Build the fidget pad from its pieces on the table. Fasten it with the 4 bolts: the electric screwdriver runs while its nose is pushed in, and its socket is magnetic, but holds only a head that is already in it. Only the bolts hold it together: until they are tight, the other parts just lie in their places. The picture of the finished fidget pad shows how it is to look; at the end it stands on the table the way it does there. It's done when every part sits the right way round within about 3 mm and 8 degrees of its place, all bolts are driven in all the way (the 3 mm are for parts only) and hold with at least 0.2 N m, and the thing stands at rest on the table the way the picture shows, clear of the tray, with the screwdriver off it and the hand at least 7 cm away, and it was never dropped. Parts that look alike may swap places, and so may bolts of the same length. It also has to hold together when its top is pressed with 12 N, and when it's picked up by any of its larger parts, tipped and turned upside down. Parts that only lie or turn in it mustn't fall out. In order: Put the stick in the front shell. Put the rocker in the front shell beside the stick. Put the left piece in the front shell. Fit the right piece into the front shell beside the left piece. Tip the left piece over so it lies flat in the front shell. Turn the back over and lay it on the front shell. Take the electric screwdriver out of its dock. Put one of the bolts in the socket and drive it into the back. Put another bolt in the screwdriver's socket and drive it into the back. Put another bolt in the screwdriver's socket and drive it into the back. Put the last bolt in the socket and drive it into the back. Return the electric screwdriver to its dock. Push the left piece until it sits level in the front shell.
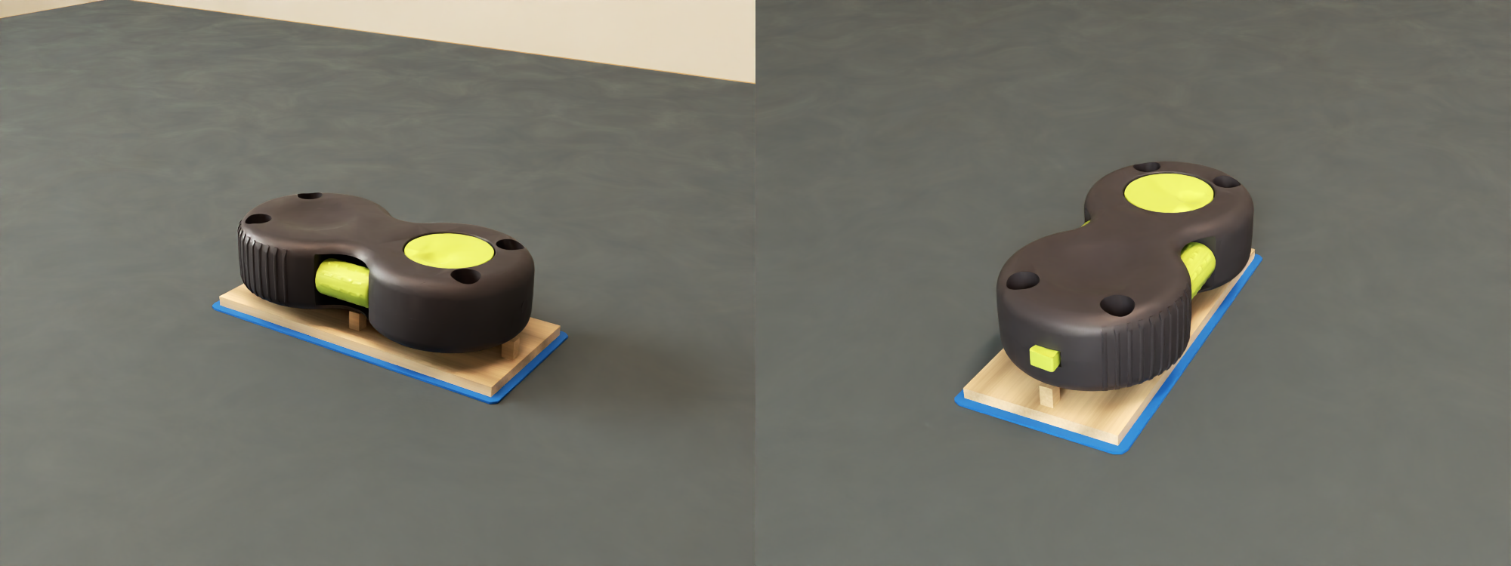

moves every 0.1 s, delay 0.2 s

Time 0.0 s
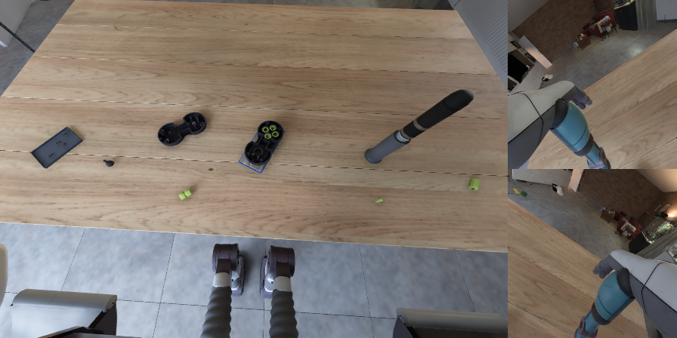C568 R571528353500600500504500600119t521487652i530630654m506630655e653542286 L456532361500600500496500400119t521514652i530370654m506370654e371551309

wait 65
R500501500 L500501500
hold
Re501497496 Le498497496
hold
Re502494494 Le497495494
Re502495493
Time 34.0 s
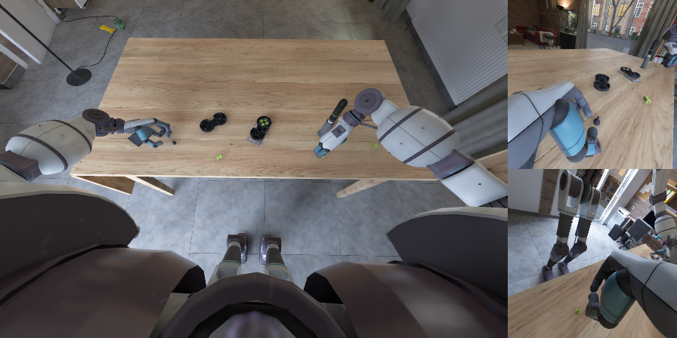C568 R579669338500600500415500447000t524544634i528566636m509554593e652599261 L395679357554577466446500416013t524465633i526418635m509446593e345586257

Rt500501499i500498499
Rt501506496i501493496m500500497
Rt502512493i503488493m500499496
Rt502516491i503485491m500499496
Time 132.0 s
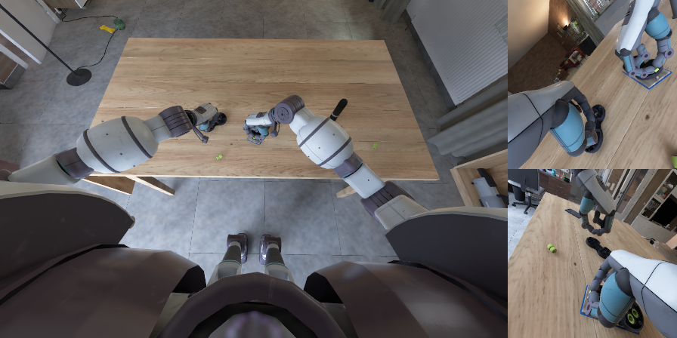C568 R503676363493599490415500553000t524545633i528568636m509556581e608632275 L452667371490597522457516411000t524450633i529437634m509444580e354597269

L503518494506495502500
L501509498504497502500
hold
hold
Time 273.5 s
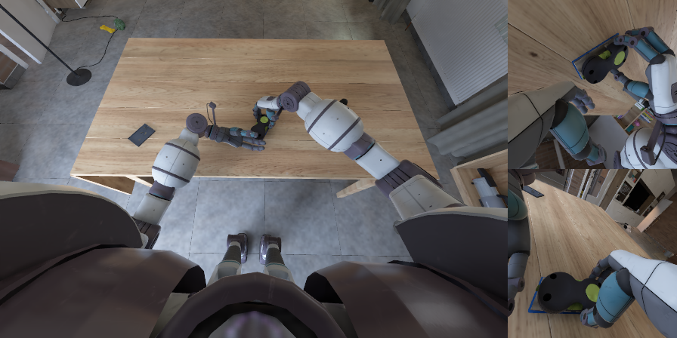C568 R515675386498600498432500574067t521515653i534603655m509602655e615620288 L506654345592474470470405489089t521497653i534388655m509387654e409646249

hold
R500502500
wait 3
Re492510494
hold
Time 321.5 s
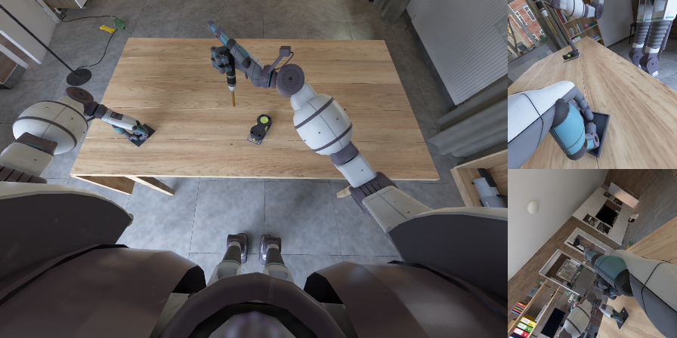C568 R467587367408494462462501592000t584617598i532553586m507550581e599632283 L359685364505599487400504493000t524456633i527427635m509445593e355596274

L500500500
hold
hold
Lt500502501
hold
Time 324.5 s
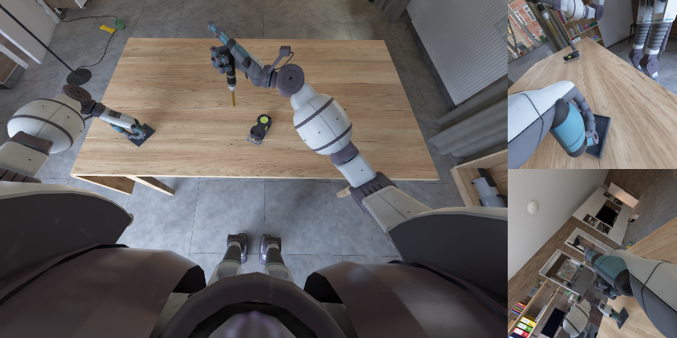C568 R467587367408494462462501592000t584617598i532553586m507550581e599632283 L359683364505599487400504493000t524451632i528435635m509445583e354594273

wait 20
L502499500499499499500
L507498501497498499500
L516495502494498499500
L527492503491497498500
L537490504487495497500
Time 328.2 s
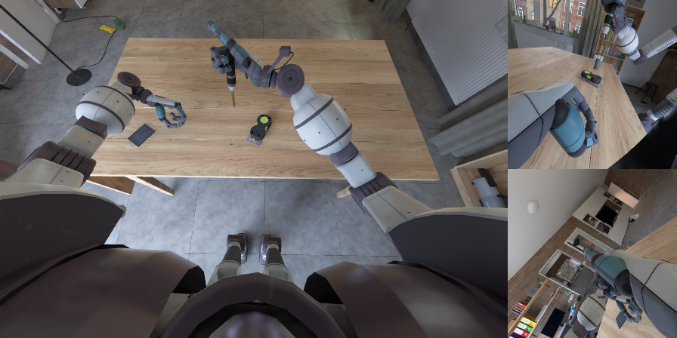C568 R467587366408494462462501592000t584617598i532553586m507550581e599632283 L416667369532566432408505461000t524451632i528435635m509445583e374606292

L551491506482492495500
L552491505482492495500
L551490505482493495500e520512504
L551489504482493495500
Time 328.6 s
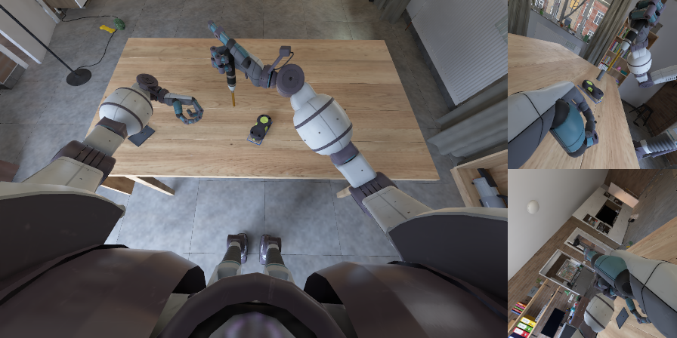C568 R467587366408494462462501592000t584617598i532553586m507550581e599632283 L438662372544545422413499450000t524451632i528435635m509445583e384611296

L551489503483492496500
L551491501483492496500
L551490501483492495500
L547489501484493496500e514513493
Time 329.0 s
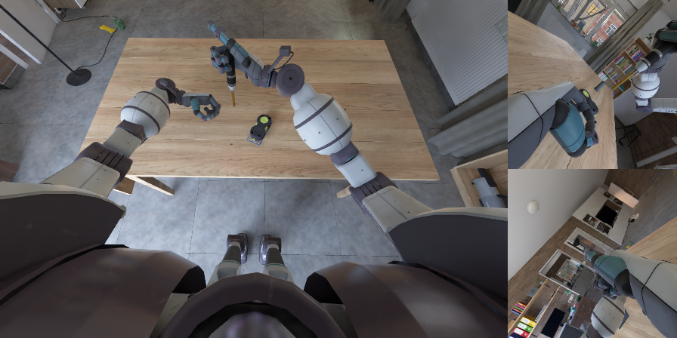C568 R467587366408494462462501592000t584617598i532553586m507550581e599632283 L462656374556518419419490442000t524451632i528435635m509445583e394619297

L539486499487494497500
L527483498491495497500
L517485495494496498500
L508488495
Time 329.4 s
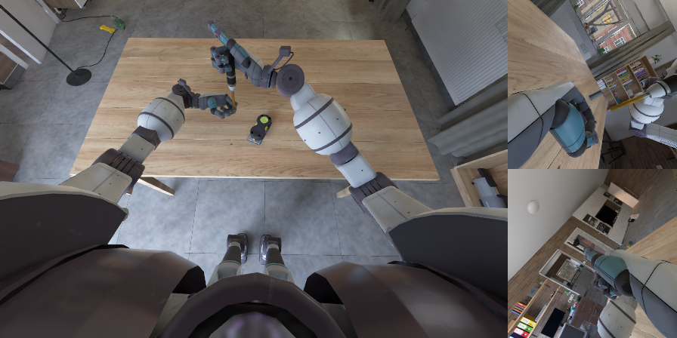C568 R467587366408494462462501592000t584617598i532553586m507550581e599632283 L479651375562500422423482439000t524451633i528435635m509445583e398622296

L502490498
L500495500
hold
hold
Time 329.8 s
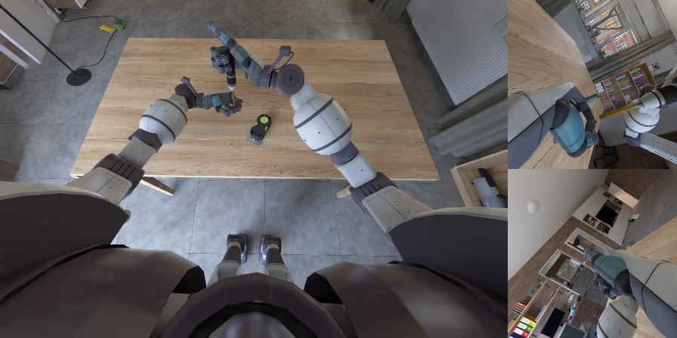C568 R467587367408494462462501592000t584617598i532553586m507550581e599632283 L484645374564495424424480437000t524451633i528435635m509445583e397624293

hold
hold
hold
hold
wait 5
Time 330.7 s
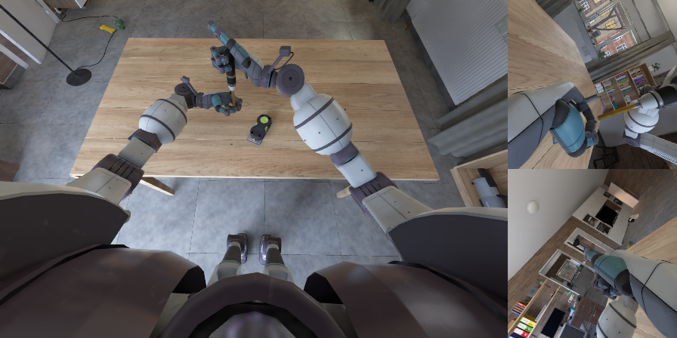C568 R467587367408494462462501592000t584617598i532553586m507550581e599632283 L484645374565495424425480437000t524451633i528435635m509445583e397624292

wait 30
L500500500501500499500
L499499501503500496500
L499500502506500493500
L499500504508501490500
L500499504509501489500
L500497505509501489500
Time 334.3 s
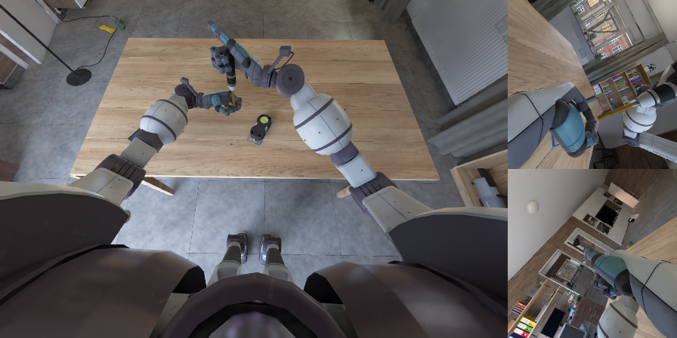C568 R467587367408494462462501592000t584617598i532553586m507550581e599632283 L483645374565495424424487436000t524451633i528435635m509445583e399625293

L499496503506501492500
L499495501503500496500t500497499
L498496500
hold
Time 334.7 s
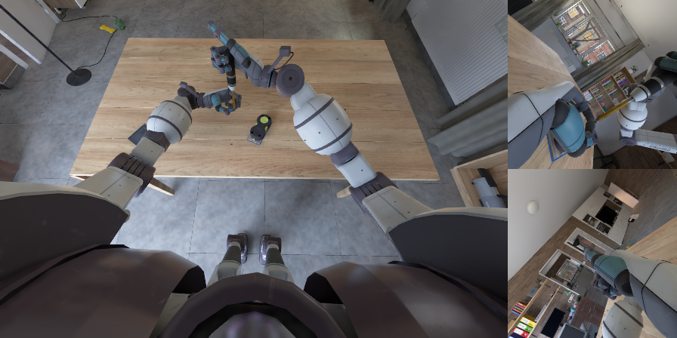C568 R467587366408494462462501592000t584617598i532553586m507550581e599632283 L483644376563495422423505437000t524451633i528435635m509445583e405627295

hold
hold
hold
hold
hold
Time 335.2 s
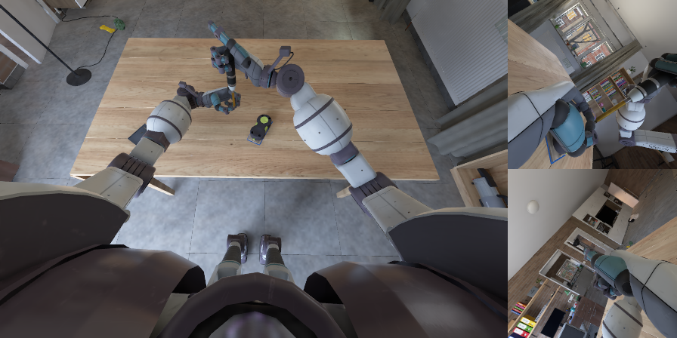C568 R467587366408494462462501592000t584617598i532553586m507550581e599632283 L482643376563495423423506437000t524451633i528435635m509445583e405627295

L500499499
L500498499
L500497500
L500497500i500502500
L500497500
L500496500t501497498
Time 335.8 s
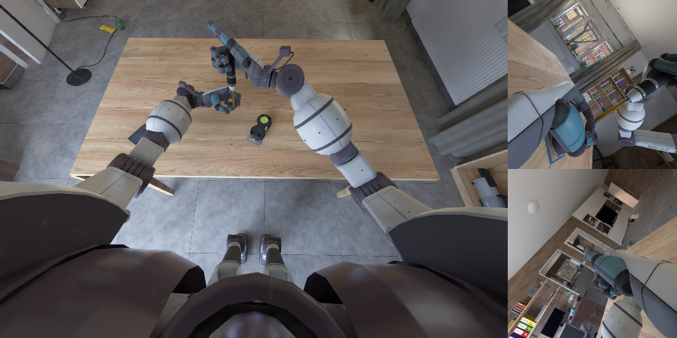C568 R467587366408494462462501592000t584617598i532553586m507550581e599632283 L483643376563495423423506437000t524451633i528435635m509445583e404627295

Ri500500496 Li501503499
R500500500 L500501500
hold
hold
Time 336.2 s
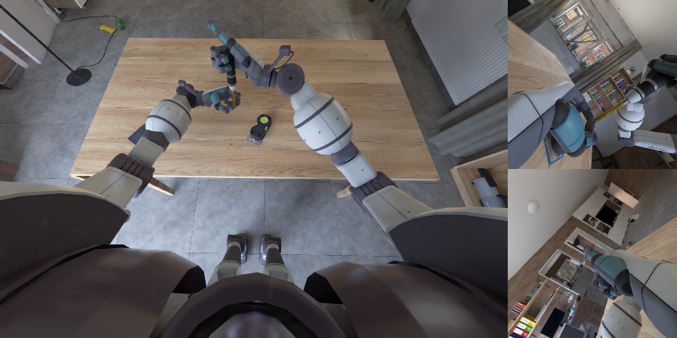C568 R467587366408495462462501592000t584617598i532552586m507549581e599632283 L483642376563495423423506437000t523451633i528435636m509445583e404627295

Ri501500496m500501496
hold
Lt502496498
Rm500501495
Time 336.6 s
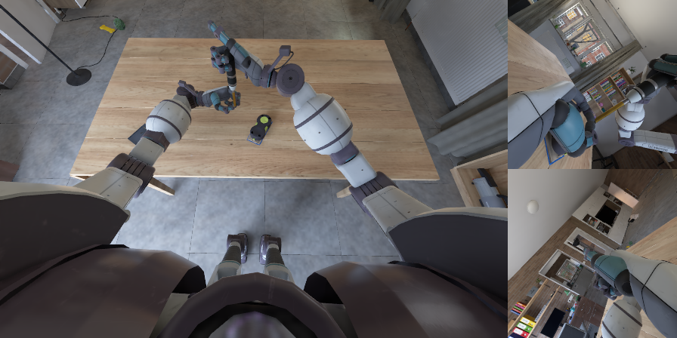C568 R467587367408494462462501592000t584617598i532552586m507549580e599632283 L483642376563495423423506437000t524451633i528435635m509445583e404627295

L500500500500501500500
Ri500501496 L501500500
Rm500501495
L502499499
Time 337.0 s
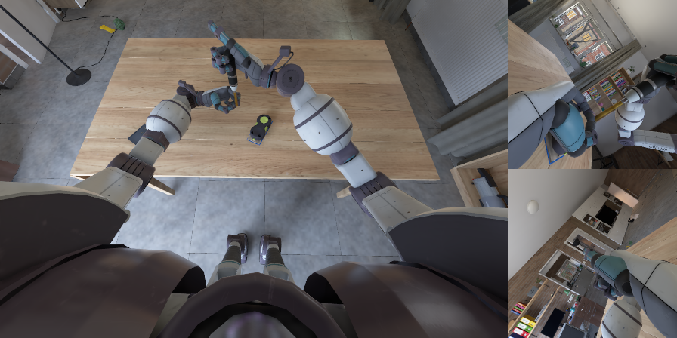C568 R467587367408494462462501592000t585617598i532551586m507548579e599632283 L482642376563495422422506437000t524451633i528435635m509445583e404627295

L502499499
Ri500501496 L502499500
L501499501
L500499502
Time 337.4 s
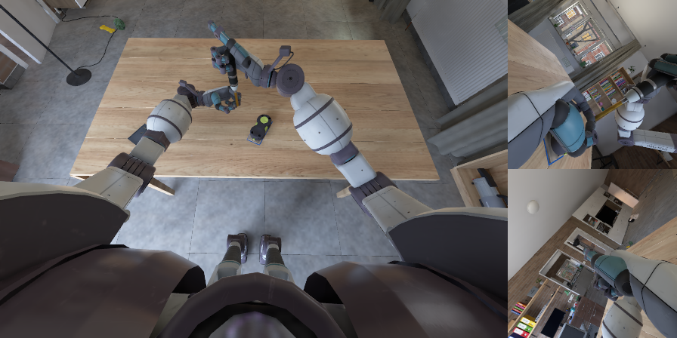C568 R467587367408494462462501592000t585617598i532551585m507548578e599632283 L483642376562495422422506437000t524451633i528435635m509445583e405627295

Ri501501496 L500499502498500502500
Rm501502495 L500500500495500506500
L499500499493500509500
L498500498492500510500
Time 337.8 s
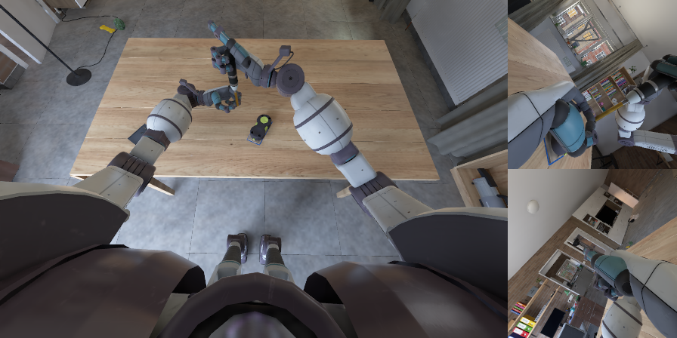C568 R467587367408494462462501592000t585617598i532551585m507548578e599632283 L483642376563495422422504437000t524451633i528435635m509445583e405626296

L499500498492499510500
L499500498493499509500
L499500498495499507500
L499500499
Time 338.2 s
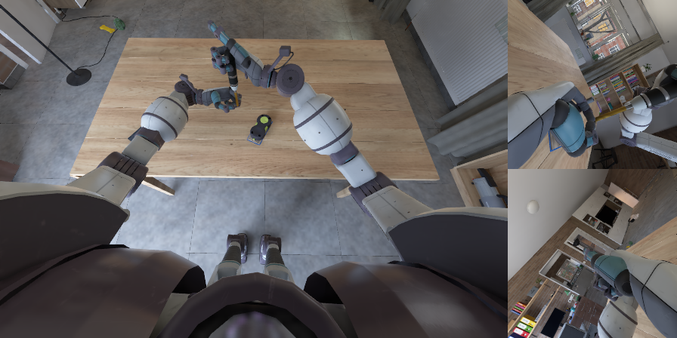C568 R467587367408494462462501592000t585617598i532551585m507548577e599632283 L483642376564495423423486438000t524451633i528435635m509445583e400624295

hold
hold
hold
hold
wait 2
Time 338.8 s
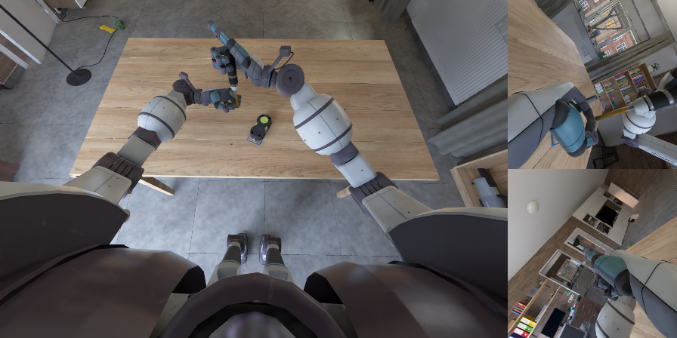C568 R467587367408494462462501592000t585617598i532551585m507548577e599632283 L483642375564495424424480438000t524451633i528435635m509445583e397623294

L500499500m500500502
L500497500
L500496500m500501503
L500496500
L500496500
L500495500m500500501
L501495499
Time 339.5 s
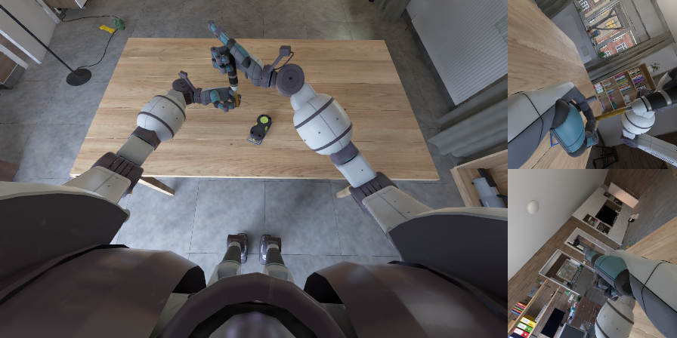C568 R467587367408494462462501592000t585617598i532551585m507548577e599632283 L483641376564495424424480438000t524451633i528435635m509446586e397623294

L501496499
Rm500502495
Ri500501496
hold
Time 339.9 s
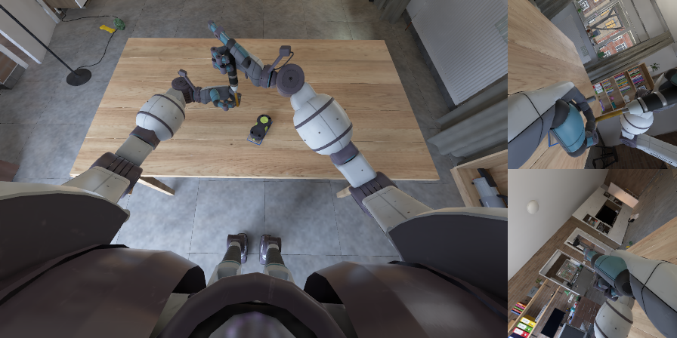C568 R467587367408494462462501592000t585617598i532551585m507547577e599632283 L483639375564495423424480438000t524451633i528435635m509446586e396623293

hold
Ri500501496 Le515512495
L500499500
L501499499
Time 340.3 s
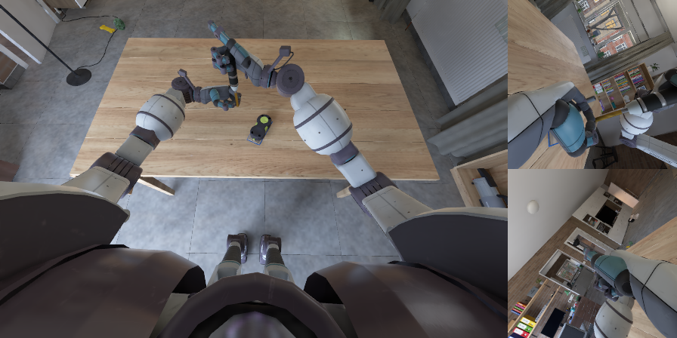C568 R467587367408494462462501592000t585617598i532551584m507547576e599632283 L483639375564495424424480438000t524451633i528435635m509446587e396623293

Rm500502496 L500496500
Ri501501496 L500497500
L499497500
L500496500
